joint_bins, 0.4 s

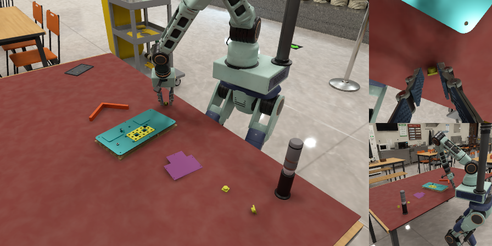R joints -14 47 -47 128 29 29 88, 282 -229 32, -28 -23 -93, 65 -76 -1, 29. Torso joints 329. Base. Camera 1086 569 671, -63 -54 -56, -65 76 -1

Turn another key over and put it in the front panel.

220 84 183 145 157 105 50 54 128 128 128 128
